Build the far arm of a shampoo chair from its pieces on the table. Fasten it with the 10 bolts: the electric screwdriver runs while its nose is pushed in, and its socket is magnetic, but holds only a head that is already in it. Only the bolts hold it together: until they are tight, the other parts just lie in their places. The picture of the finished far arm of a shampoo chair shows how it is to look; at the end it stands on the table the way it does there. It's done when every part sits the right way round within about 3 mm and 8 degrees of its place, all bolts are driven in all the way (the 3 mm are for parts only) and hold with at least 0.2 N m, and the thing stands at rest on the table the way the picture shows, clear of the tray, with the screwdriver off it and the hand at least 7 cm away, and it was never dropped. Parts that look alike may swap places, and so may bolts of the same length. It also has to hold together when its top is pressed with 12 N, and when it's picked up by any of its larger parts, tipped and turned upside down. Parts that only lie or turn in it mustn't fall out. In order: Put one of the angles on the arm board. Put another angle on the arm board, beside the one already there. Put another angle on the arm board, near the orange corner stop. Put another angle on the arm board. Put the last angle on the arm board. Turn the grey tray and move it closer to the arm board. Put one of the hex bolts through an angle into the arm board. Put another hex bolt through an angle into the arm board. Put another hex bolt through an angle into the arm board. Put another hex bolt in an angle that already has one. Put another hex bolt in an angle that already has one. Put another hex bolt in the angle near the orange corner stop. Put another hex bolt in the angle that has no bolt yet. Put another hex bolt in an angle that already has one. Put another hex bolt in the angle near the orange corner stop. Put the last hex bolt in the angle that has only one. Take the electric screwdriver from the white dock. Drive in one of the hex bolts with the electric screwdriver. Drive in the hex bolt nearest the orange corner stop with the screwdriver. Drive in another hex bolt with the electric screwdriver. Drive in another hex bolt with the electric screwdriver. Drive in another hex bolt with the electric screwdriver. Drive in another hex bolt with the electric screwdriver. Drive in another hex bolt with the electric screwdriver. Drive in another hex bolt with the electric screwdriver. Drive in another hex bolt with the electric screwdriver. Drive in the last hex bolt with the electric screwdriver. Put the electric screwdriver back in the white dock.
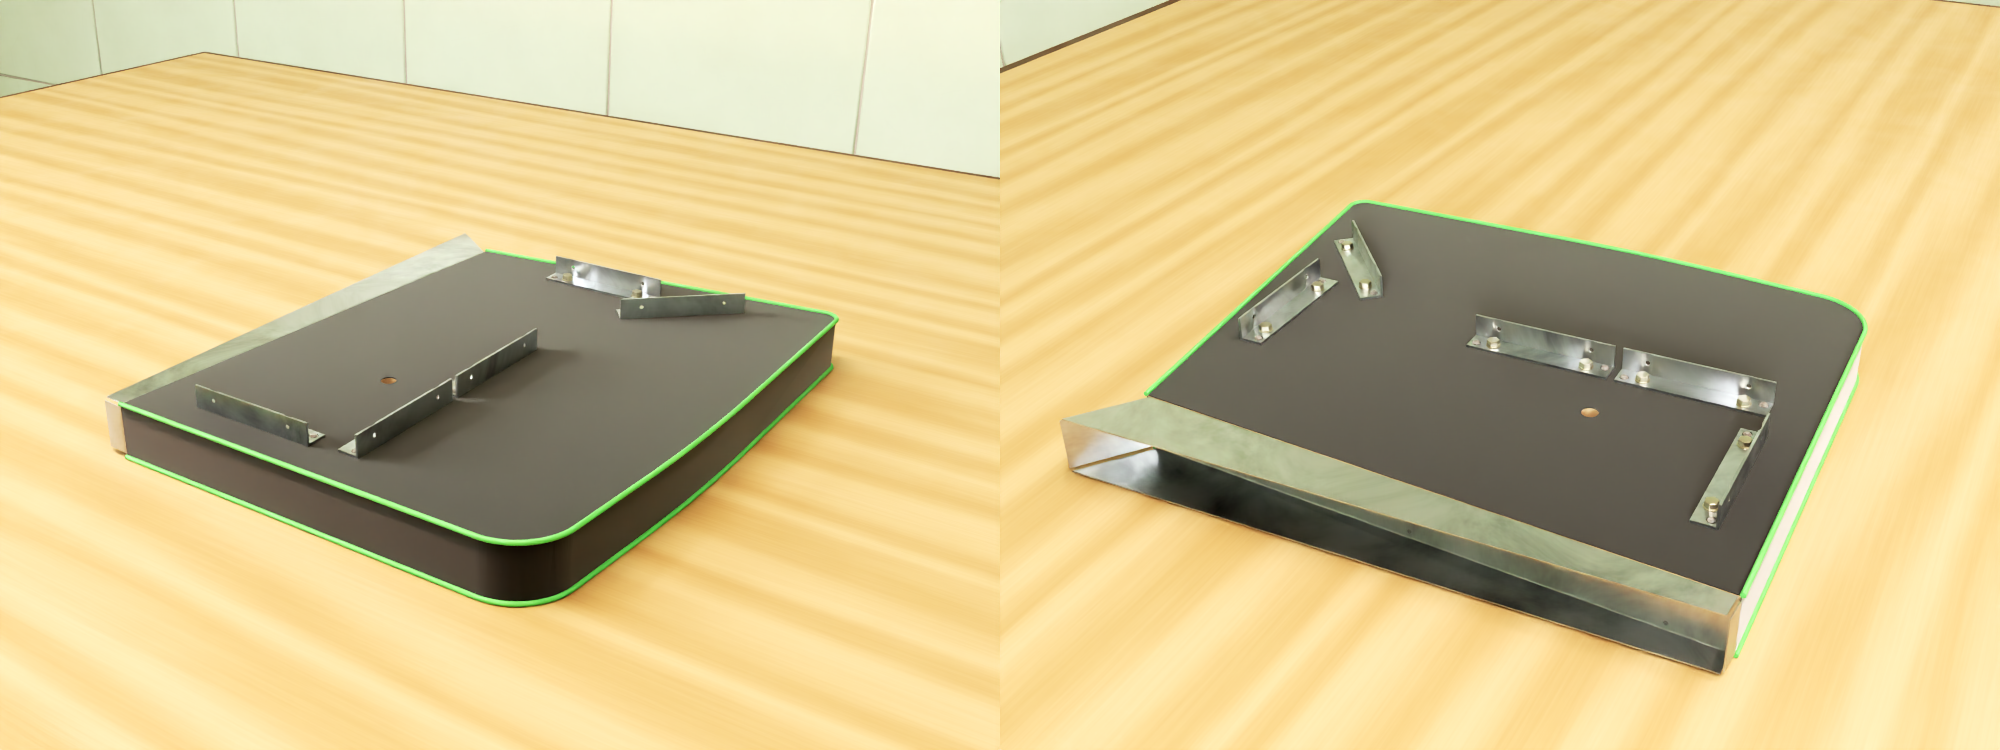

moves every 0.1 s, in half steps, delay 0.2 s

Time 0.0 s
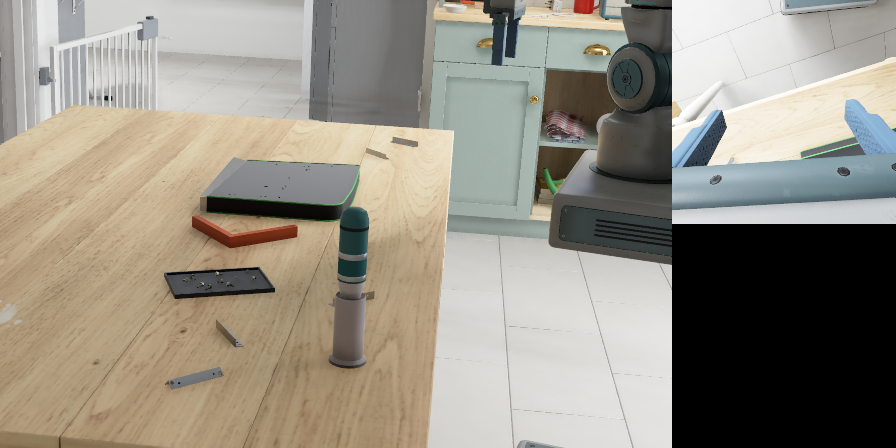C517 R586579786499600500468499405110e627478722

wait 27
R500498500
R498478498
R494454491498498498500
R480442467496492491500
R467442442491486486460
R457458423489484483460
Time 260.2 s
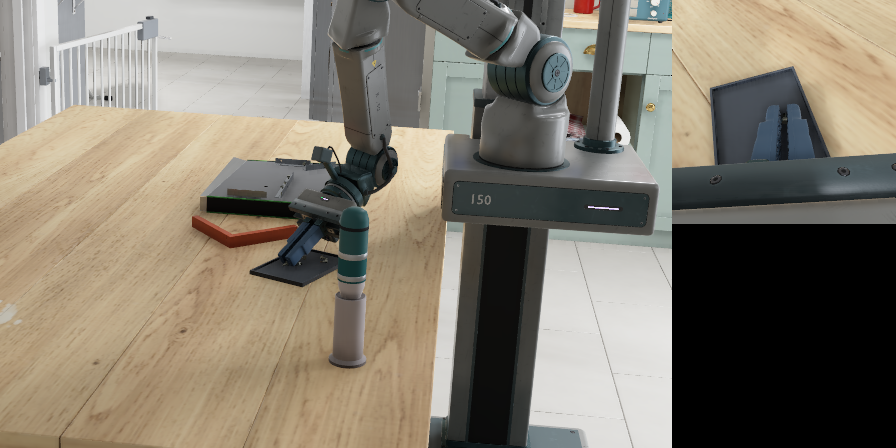C517 R488642664444555439426499567006e516529672

R498478500
R500476502502500498500
R500478502508500491500
R502482500514500484500
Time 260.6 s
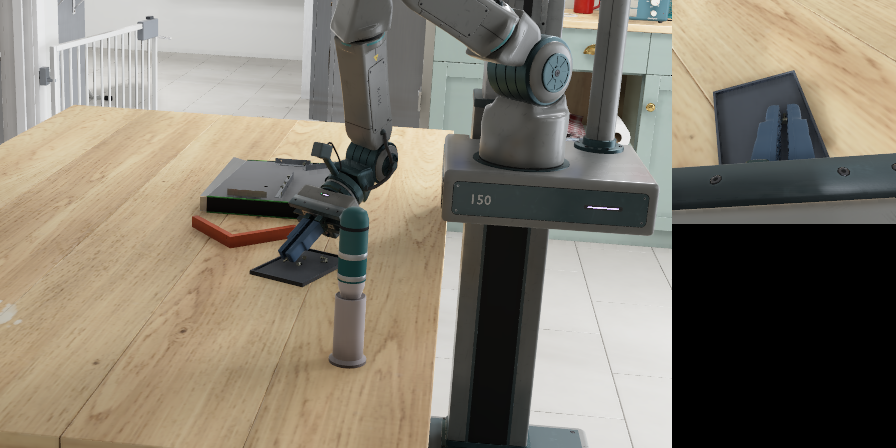C517 R488640664444556439426499567006e518526672

R502486502519502477500
R502490502520504472500
R502492502521504470500
R504490503521504470500
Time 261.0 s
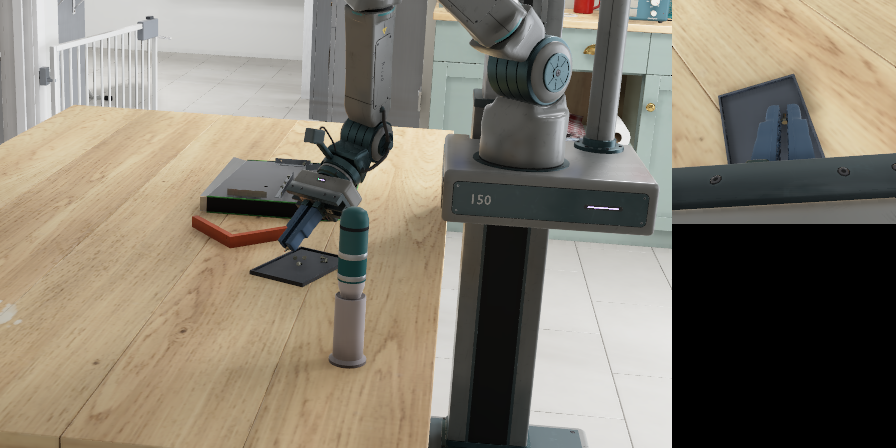C517 R488636664450566444426501568006e526514675

R509488506519504467500
R514488513515504466500
R517488518512506464500
R518486520511506466500
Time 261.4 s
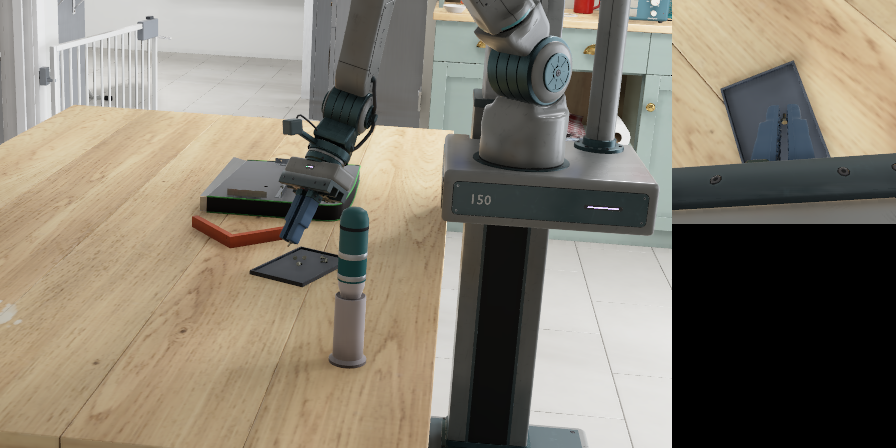C517 R489634664466584457430508571006e533503682

R517484524511506470500e502482547
R519488525508506471500
R525490528507506469500
R530490533507508465500
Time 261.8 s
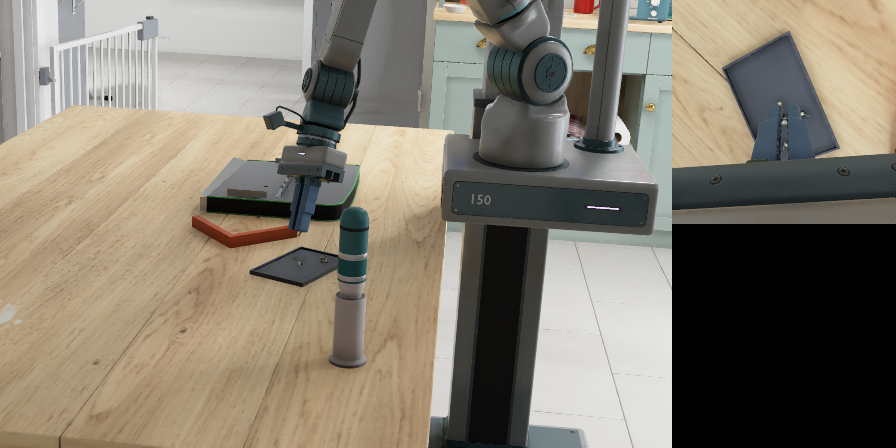C517 R492631669486593465436518575006e534497696

R534488542510508463500
R535488548510508463500
R537490555512508464500
R538490561511510466500
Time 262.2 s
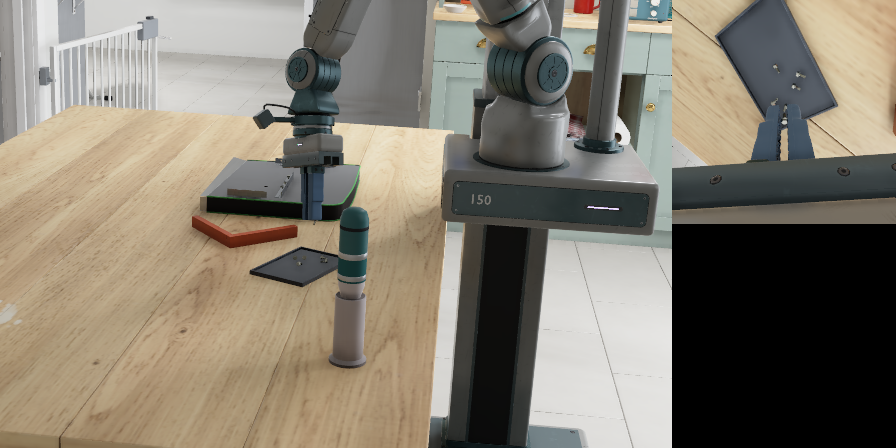C517 R498629676507595471446528579006e536496693

R535490569513512466500
R530490580513512468500
R516492591516514471500
R502492598519518475500
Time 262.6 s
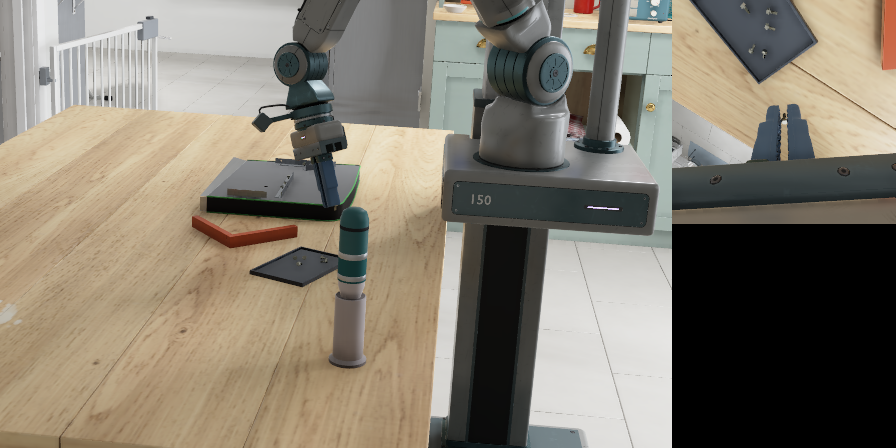C517 R505627689529593477460533586006e534498691

R483494601522520484500
R465498599524520493500
R448504593522522501500
R435508584521522507500
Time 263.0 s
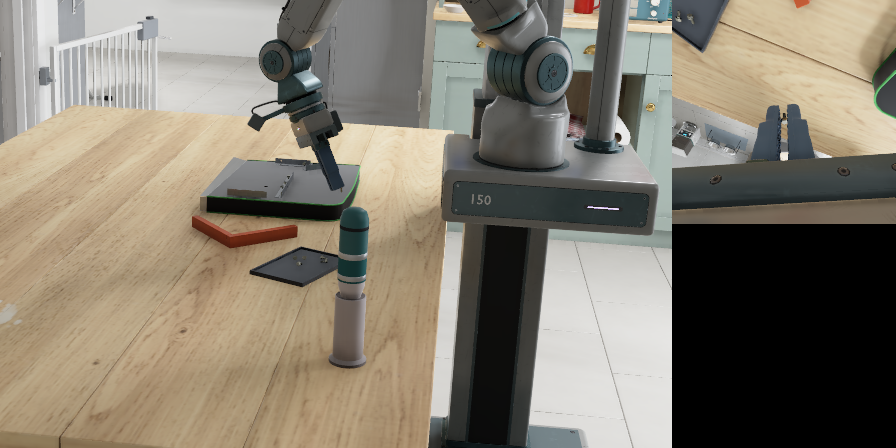C517 R507625707542589484475529593006e527502693

R427512575520522510500e465530513
R422518567521522515500
R426528558519524518500
R434534550516524520500
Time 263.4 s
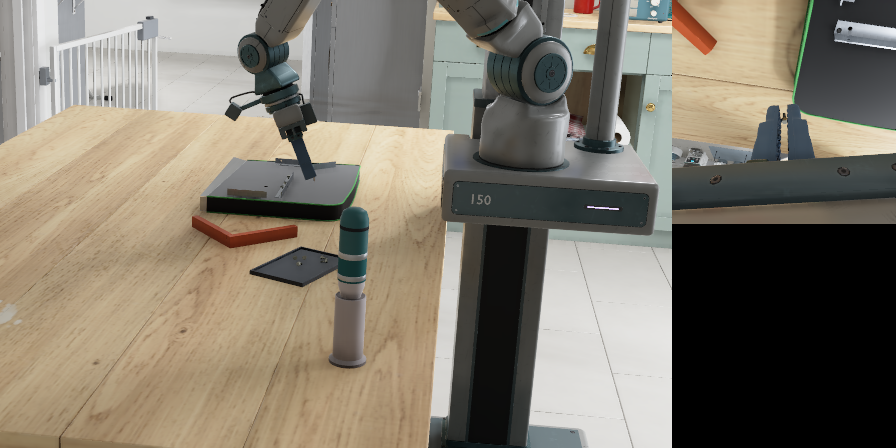C517 R493626729538592492493511599006e519509695

R459530530511516515500
R483522513504506509500
R496512501
hold
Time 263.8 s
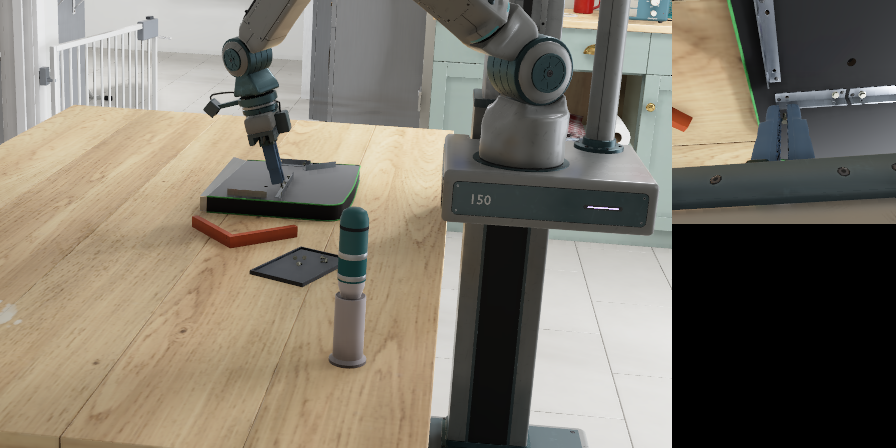C517 R479632739527596498508500600006e513516697

hold
hold
hold
hold
hold
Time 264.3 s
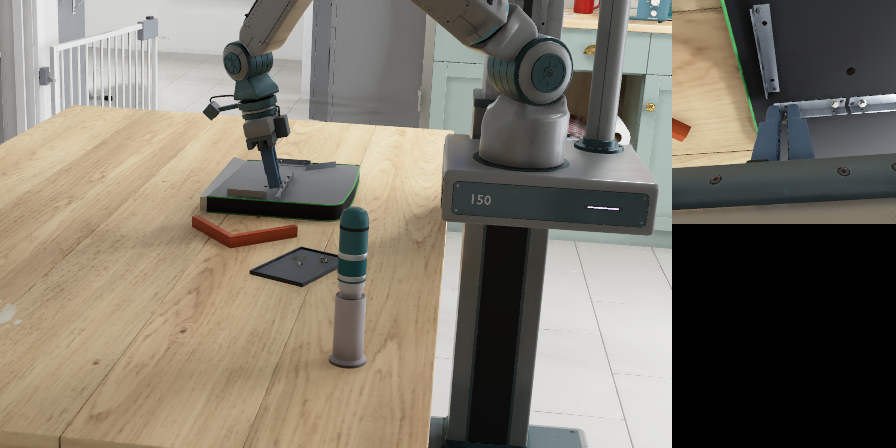C517 R479634739525597498508499600006e512517697

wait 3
R502502500
R502508502
R501512504500500502500
R500510502
R500506500
R500506500
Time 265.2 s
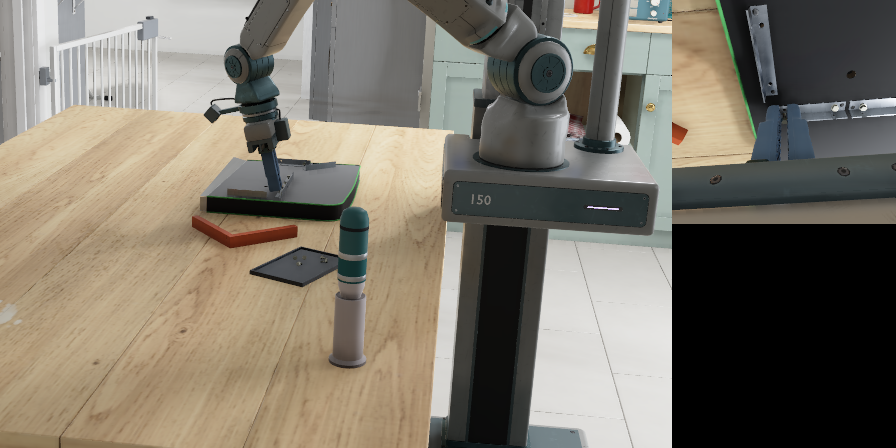C517 R479636740524597498508500600006e511517697

hold
R500504500
R500504500
hold
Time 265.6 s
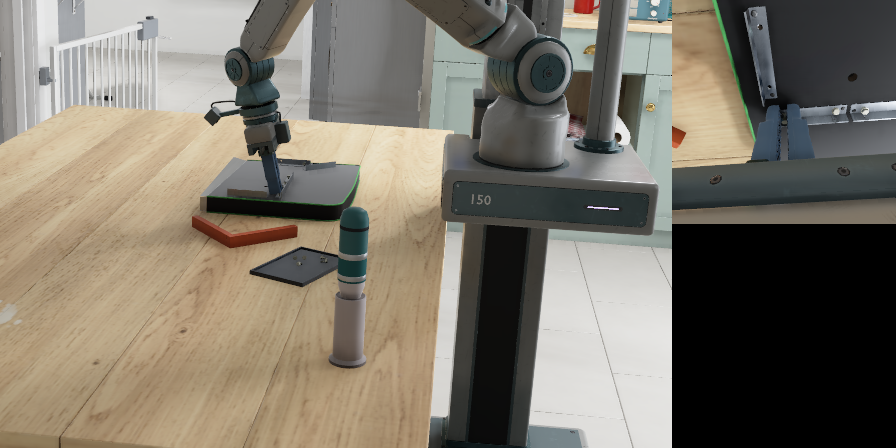C517 R479637740524597498508500600006e511518697

hold
hold
hold
Re497510487
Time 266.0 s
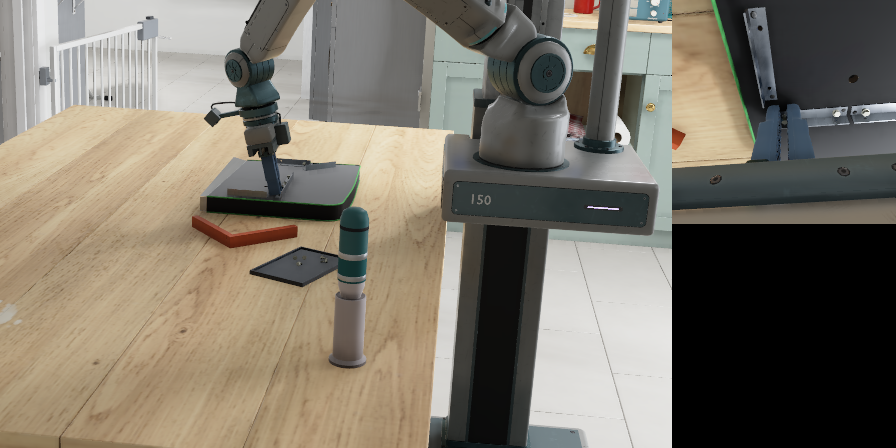C517 R479637740524597498508500600006e511518698

hold
hold
hold
hold
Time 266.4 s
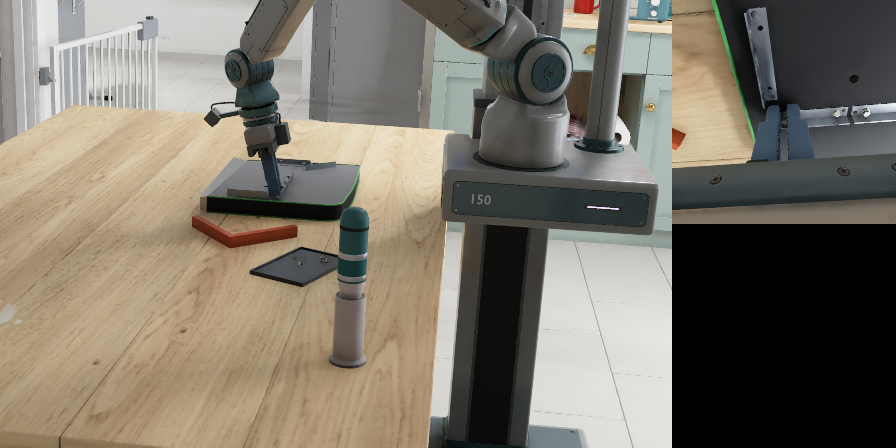C517 R479637740524597498508500600006e510520696

hold
R500500500500500500509
R498502500
R498504500502500502500
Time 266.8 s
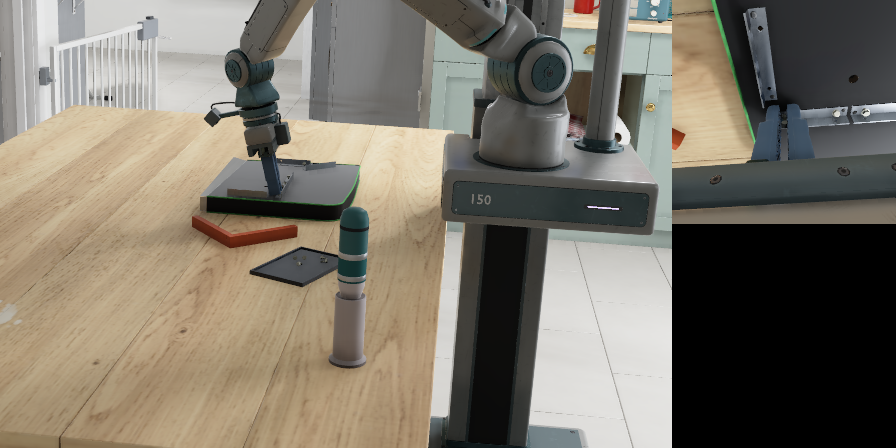C517 R479637740524597498508500600006e510520696

R500502500502500502509
R500500500500500502515
R500500500500500500504
R500498500500500500497
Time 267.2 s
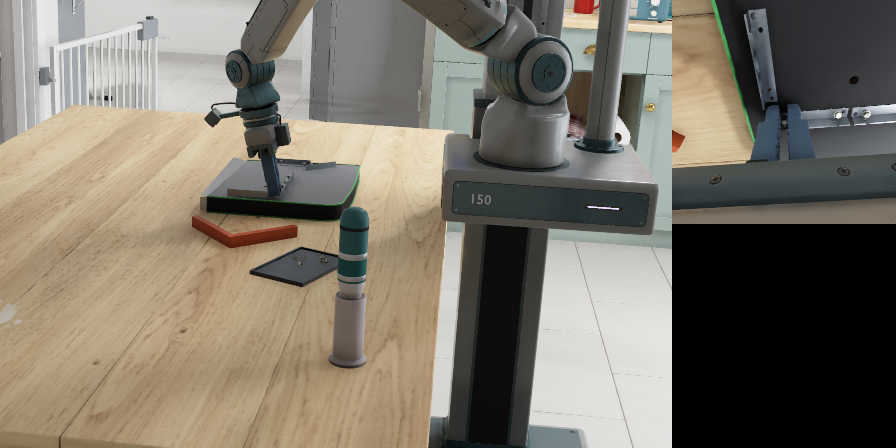C517 R479638740523597499508499600007e510520696

R500496500
R500490500500500500497
R498482500500500500497
R498478500
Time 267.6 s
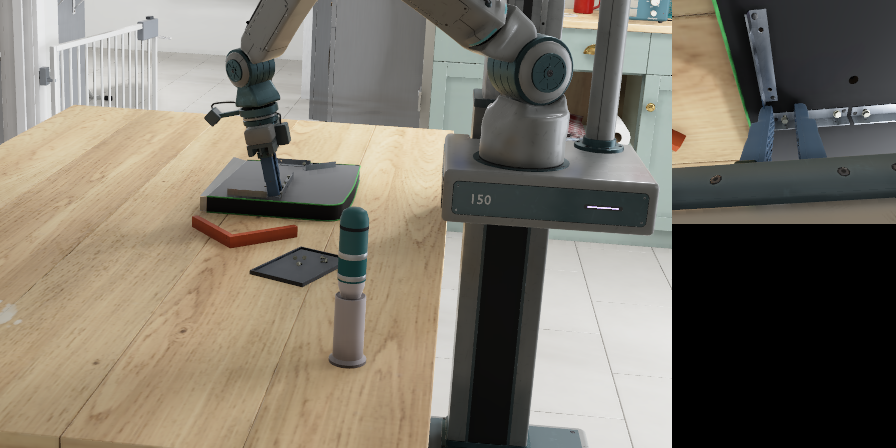C517 R479637740523597498509500600019e511519696

R496476501500500500497
R496480501
R498490500500500500497
hold
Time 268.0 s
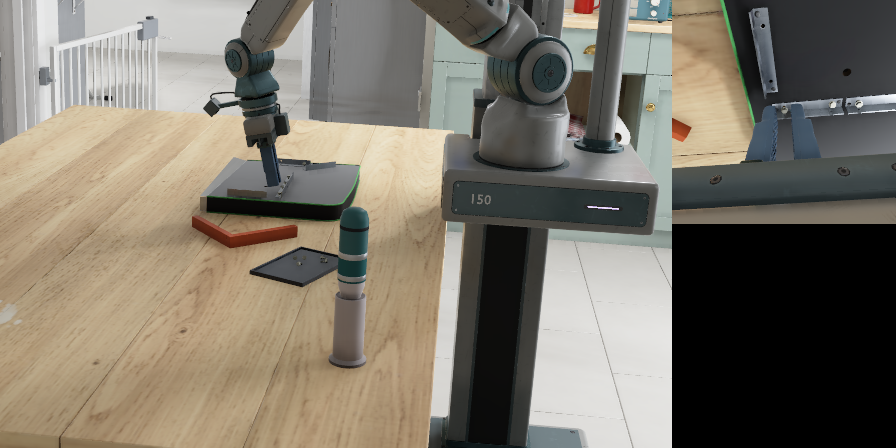C517 R478633740523597499509500600013e512517695

hold
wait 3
R500500500500500500505
hold
R500500500500500500497
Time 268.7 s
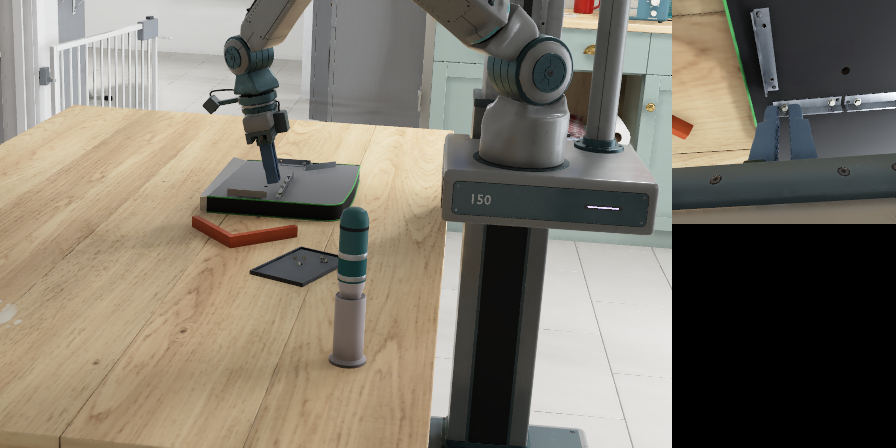C517 R478632740523597499509500600009e513516695

Re497514483
hold
hold
hold
